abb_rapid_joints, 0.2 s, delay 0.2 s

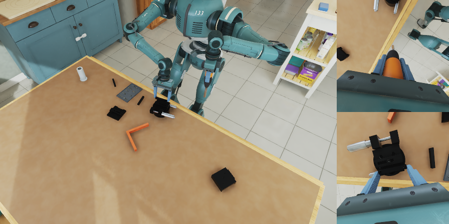R joints 78 5 -99 87 -116 74 70, 455 72 87, 25 8 -97, 29 -96 0, 74. L joints 95 71 -77 125 -78 104 -15, 350 290 294, 0 0 -100, -94 -34 0, 36. Torso joints 398. Base. Camera 1117 650 1019, -50 -40 -77, -63 78 0
T_ROB_R: MoveAbsJ [77.9,4.9,-98.7,87.0,-116.2,74.3,70.4], vmax, fine, tool0;
T_ROB_R: g_MoveTo 74.4;
T_ROB_L: MoveAbsJ [95.1,71.3,-77.2,124.7,-78.3,103.6,-14.9], vmax, fine, tool0;
T_ROB_L: g_MoveTo 35.7;
Set_torso [398.3];
Set_base [0.0,0.0,0.0];

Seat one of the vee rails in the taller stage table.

T_ROB_R: MoveAbsJ [77.8,4.5,-98.7,86.7,-116.3,74.3,70.4], vmax, fine, tool0;
T_ROB_R: g_MoveTo 64.5;
T_ROB_L: MoveAbsJ [95.3,71.3,-77.1,124.7,-78.1,103.7,-14.8], vmax, fine, tool0;
T_ROB_L: g_MoveTo 25.7;
